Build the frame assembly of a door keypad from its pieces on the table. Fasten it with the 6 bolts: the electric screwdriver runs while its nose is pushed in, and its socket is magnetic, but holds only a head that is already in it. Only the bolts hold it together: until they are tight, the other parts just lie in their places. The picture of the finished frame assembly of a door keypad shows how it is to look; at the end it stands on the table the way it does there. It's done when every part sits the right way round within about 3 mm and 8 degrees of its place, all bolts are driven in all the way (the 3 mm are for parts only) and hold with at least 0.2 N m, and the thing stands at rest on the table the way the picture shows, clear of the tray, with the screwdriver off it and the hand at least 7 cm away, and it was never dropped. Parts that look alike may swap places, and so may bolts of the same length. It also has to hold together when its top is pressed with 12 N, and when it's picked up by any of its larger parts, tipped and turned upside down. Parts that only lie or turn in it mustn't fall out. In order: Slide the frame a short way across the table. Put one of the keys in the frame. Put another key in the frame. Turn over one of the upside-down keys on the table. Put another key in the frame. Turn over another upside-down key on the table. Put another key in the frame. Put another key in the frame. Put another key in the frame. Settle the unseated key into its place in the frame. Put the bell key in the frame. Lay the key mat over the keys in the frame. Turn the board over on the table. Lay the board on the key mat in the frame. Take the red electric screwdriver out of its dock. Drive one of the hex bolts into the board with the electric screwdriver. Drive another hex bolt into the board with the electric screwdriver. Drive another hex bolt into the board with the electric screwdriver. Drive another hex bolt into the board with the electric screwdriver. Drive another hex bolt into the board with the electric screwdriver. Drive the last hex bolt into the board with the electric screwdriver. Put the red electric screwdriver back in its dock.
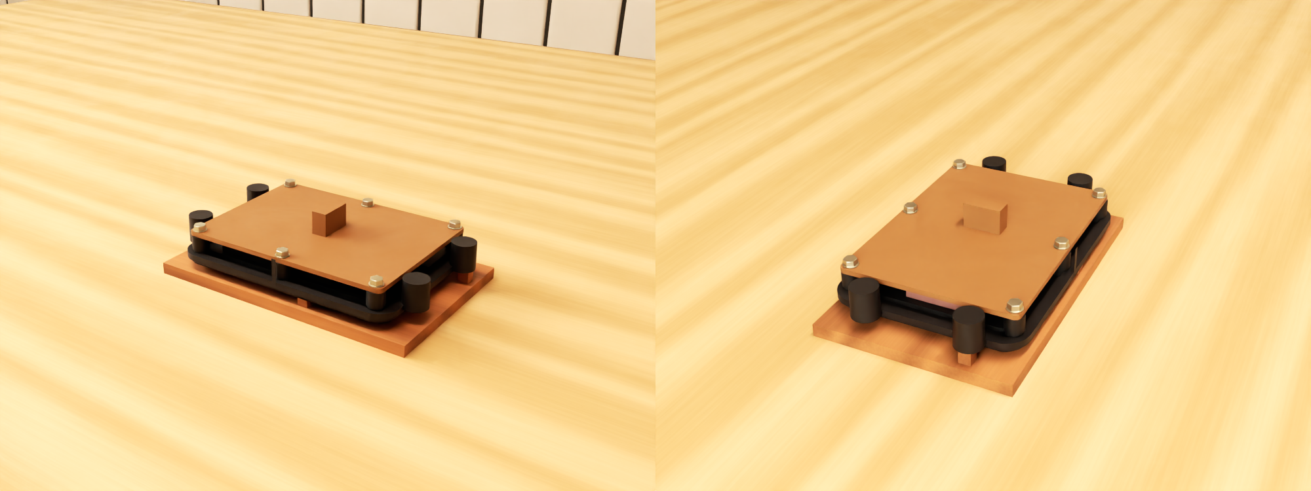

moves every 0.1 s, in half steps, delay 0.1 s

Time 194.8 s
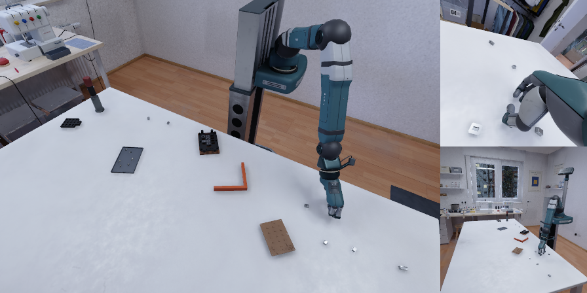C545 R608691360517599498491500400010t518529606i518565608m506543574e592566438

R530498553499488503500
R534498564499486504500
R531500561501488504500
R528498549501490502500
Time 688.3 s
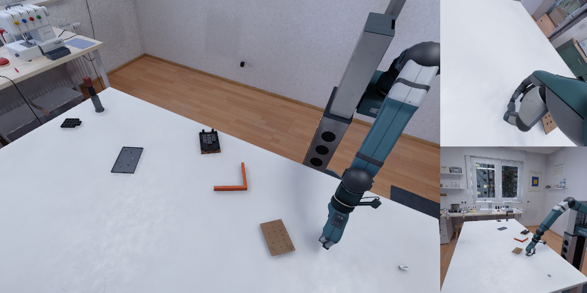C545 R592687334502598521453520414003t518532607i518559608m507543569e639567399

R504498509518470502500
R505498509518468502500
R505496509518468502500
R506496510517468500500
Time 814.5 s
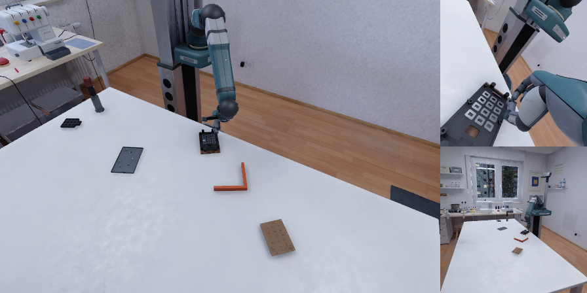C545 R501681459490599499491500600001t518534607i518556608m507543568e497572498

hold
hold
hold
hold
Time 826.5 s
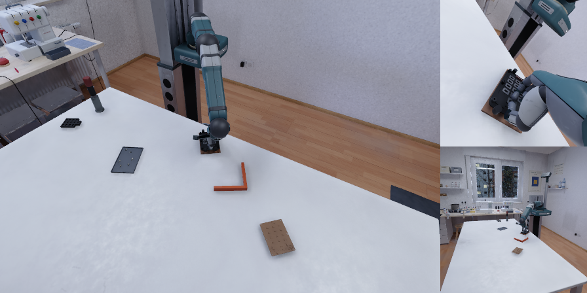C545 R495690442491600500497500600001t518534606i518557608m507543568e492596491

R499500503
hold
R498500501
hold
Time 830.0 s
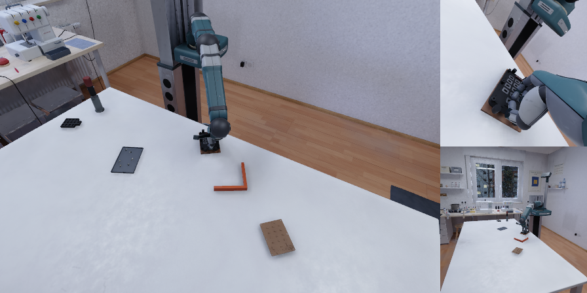C545 R495690442490600500497500600000t517537606i518557608m506543574e492596491

R499504498
Rm500500497
Rt500501500i500499500m501500497
R501500502m501500497
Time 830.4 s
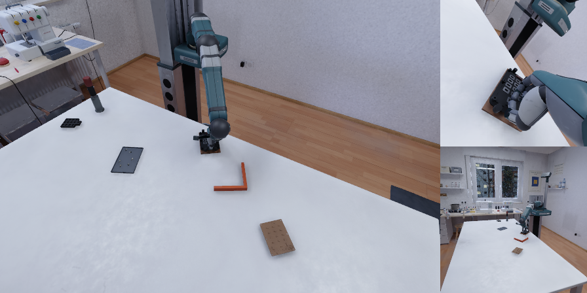C545 R495690442490600500497500600000t518537606i519554607m506543571e492597491

Rt499501501i499502501m500501503
R500500500
Rm499500505
Rm500500502
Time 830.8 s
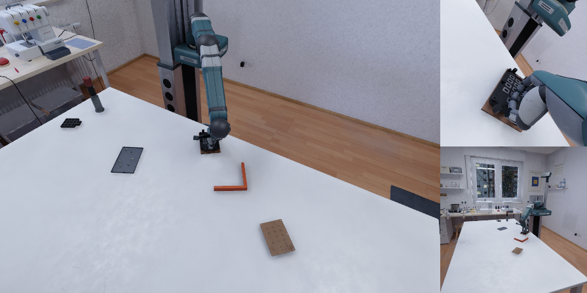C545 R495690442490600500497500600000t518537606i519555607m506544571e492597491

Rm500500502
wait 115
R500496500t500495500i499506500
R500480500
R500464500
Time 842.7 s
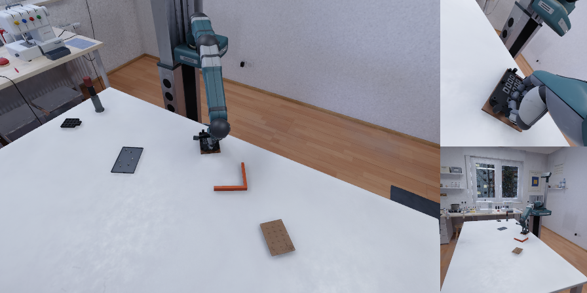C545 R495690442490600500497500600000t517537606i518557608m506544574e492597491

R500460500
R500464500
R500478500
hold
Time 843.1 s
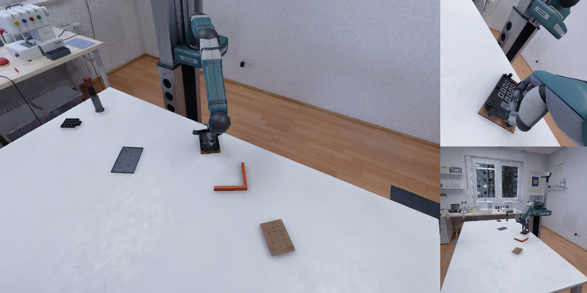C545 R495682442491600500497500600005t517533606i518562608m506544574e492590492

hold
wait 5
Rt501499501i500501502
Rt501493508i498508510
Rt500480516i496524517
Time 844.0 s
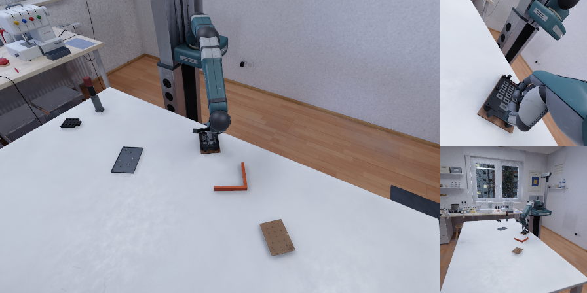C545 R495681442490600500497500600006t518532607i518563609m506544574e492590492

Rt498465516i497533514
Rt498464509i500534505
hold
Rt499489498
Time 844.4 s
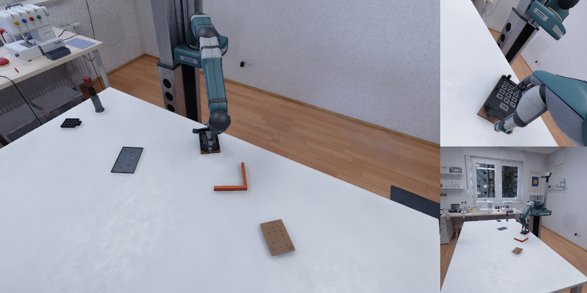C545 R495681442490600500497500600062t516495625i515602625m506544574e492590492

Rt499495499
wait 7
R498498501500502500500t500511501i500494501
R487486501497508503500t500517501i500487501
R474476500494516507500t500515501i500488501
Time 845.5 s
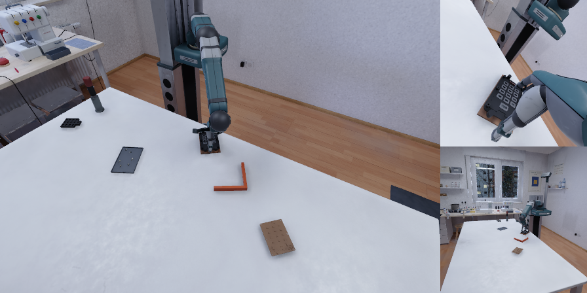C545 R495681442490600500497500600068t515490623i516603625m506544574e492590492

R461478495492524512500t500513500i500492499
R456488488491530515500t500513500i500492499
R455494482491532515500t500512500i500490500
R455496482491532515500t500505500i500488500
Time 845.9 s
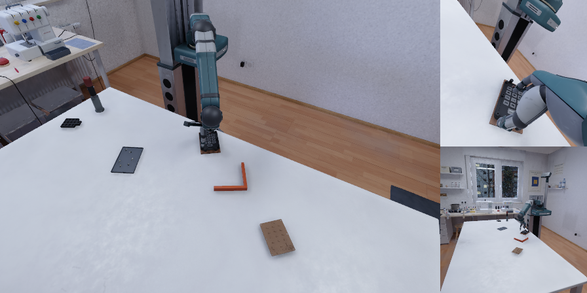C545 R487677440482598497514506599042t515509624i516588625m506544574e488585492

R456498484488532514500t500503500i500495500
R457498486488532514500t500502500i500495500
R458496487490532513500
R456498488492532512500t500503499i500494499m500500499
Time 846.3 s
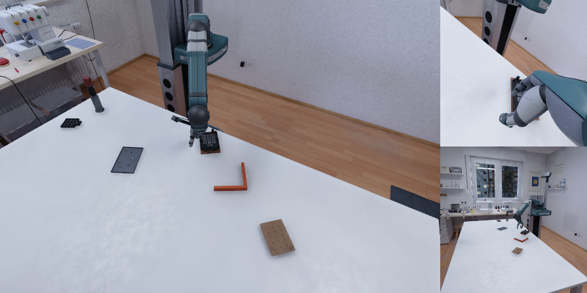C545 R477677437470595495536516592030t515516624i516578626m506544574e482585492

R456498488492532512500t501511499i501487498m500500497
R455498491492532512500t499500500i500501500m500499500
R456498493492532512500t499498501m500500501
R453498492490534513500i499507501
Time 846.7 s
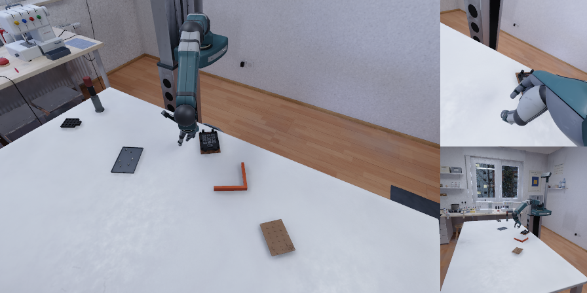C545 R466676434460592498555526579019t516522624i516569624m506543573e476585492

R453498492492534512500t500498500
R453496492492532512500
R454496493492532512500
R455496495492534512500
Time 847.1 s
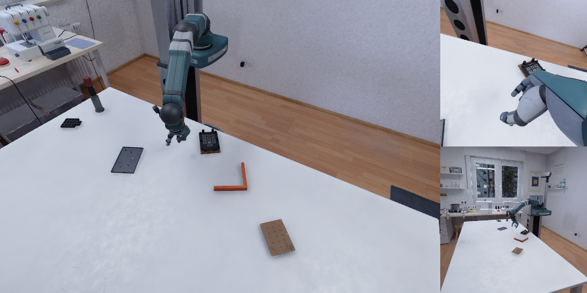C545 R455675433452588503571536561027t515518624i515576625m506544574e470586492

R453498496491534510500
R453498496493532509500
R453496496493532509500
R454498498493534509500
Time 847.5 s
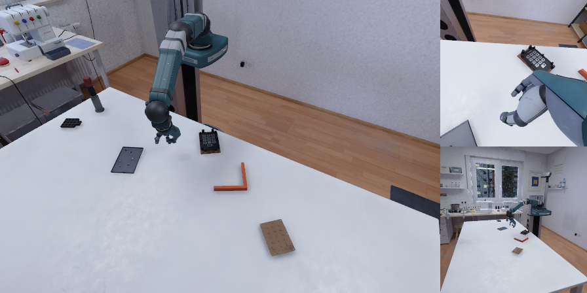C545 R444675432447584512580545539027t515518624i515576625m506544574e464586493

R454498500493534509500
R454498500493534509500
R454498500493534509500
R454500500493534509500
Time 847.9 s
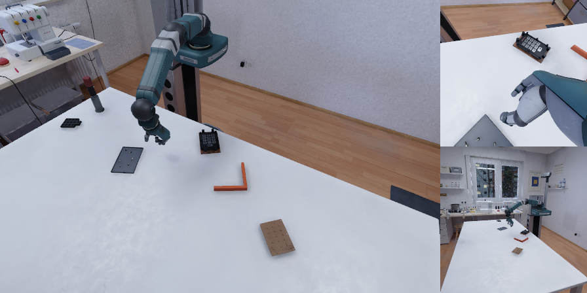C545 R434674432445581522584553515027t515518624i515576625m506544574e459587494

R455498502493534509500
R454496504492534508500
R453496507494534507500
R453498507494534507500
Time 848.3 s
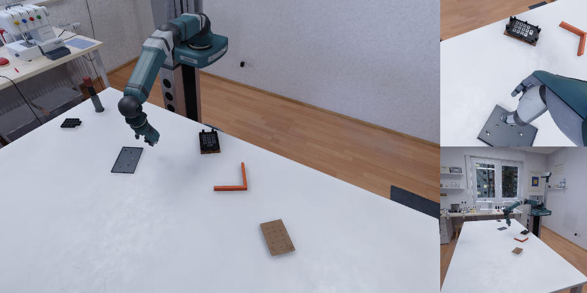C545 R424674433447579532581558490027t515518624i515576625m506544574e453587495

R455500506492534508500
R456498508492534508500
R456500508494534507500
R456500508494534507500
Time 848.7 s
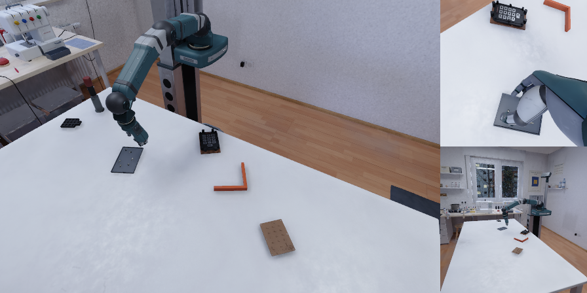C545 R414673435453578541572561467027t515518624i515576625m506544574e448587498

R455500511494534507500
R455498512493534505500
R455500512492536506500
R456502510492536506500
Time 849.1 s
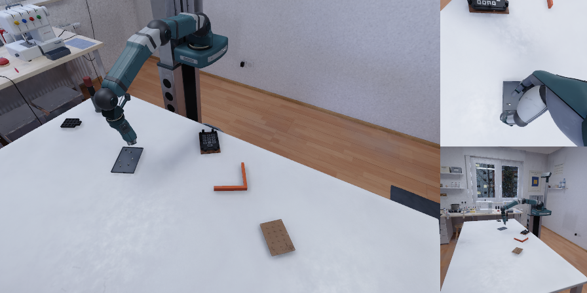C545 R404673437461578549558562447027t515518624i515576625m506544574e442587500

R455500511493534505500
R453500513493534505500
R452500514493534505500
R452500516493534505500
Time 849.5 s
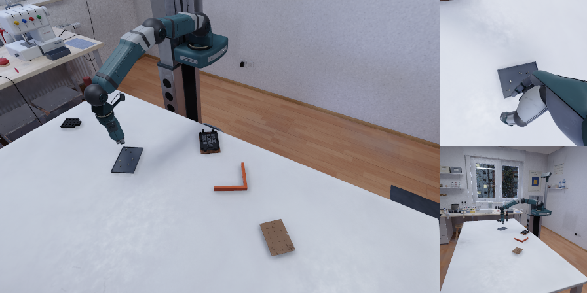C545 R394674440472579554538561431027t515518624i515576625m506544574e437586503

R454500515492534506500
R455500517492534506500
R455500517493536503500
R455500517493536503500
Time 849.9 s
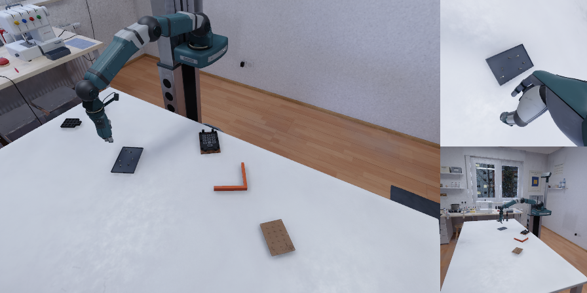C545 R385674444484582555517558420027t515518624i515576625m506544574e432585506

R455500517491534504500
R454500519491534504500
R455500521491534504500
R454500519491534504500
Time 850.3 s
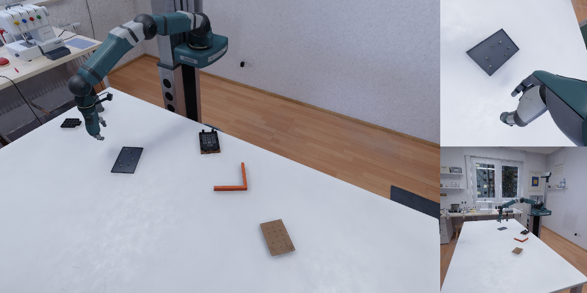C545 R375674448497585553492553415027t515518624i515576625m506544574e427585510

R453502522493534503500
R454502524492534501500
R454502524490534502500
R454500524491534504500
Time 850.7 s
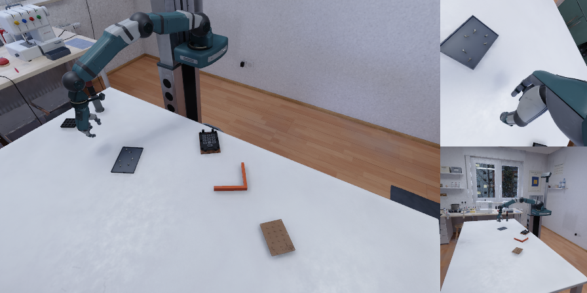C545 R365674452509588547469547417027t515518624i515576625m506544574e423584514

R454500526490534502500
R457500527490534502500
R456500525488534503500
R456498525488532503500
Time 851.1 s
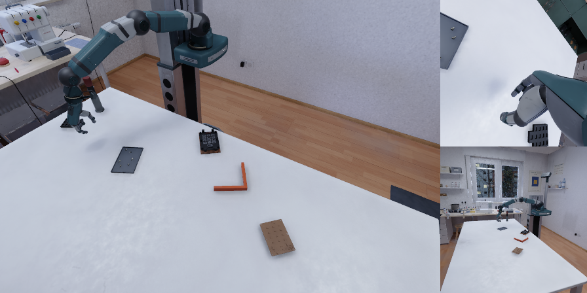C545 R356675457519591537447541425027t515518624i515576625m506544574e419583518

R462500523490528502500
R468500522492524501500
R473500518494520500500
R475500517494518500500
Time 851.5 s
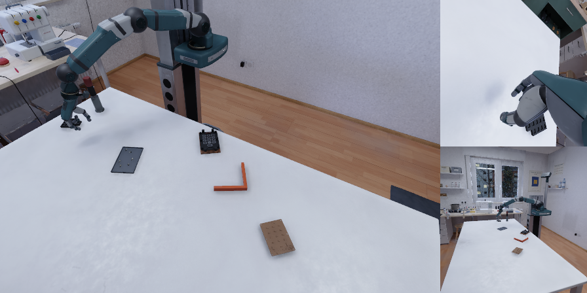C545 R348675461524594525431534436027t515518624i515576625m506544574e416582522

R485502511496512502500
R495500504498504501500
hold
hold
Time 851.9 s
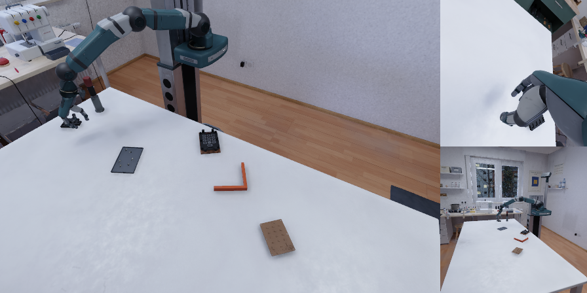C545 R345675463526595520426532442027t515518624i515576625m506544574e414582524

hold
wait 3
B497500500
B487500500
B472500500
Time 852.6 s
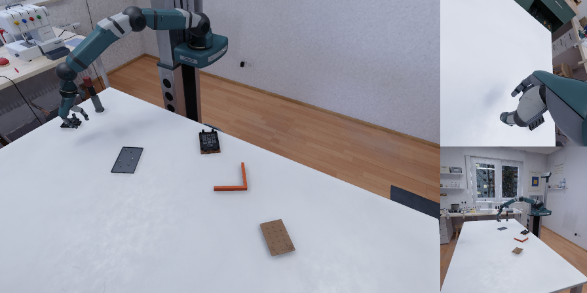C545 R344675464525595520426532441027t515518624i515576625m506544574e414582524

B458500500
B449500500
B445500500
B446500500
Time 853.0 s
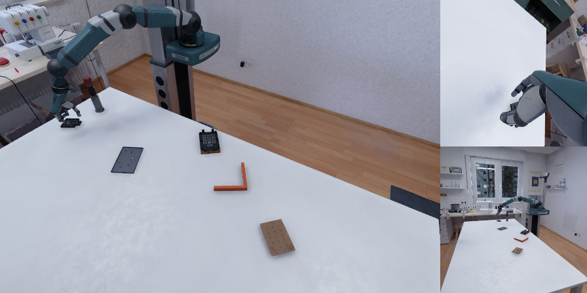C545 R330675472525595520426532441027t515518624i515576625m506544574e400582533

B452500500
B463500500
B477500500
hold
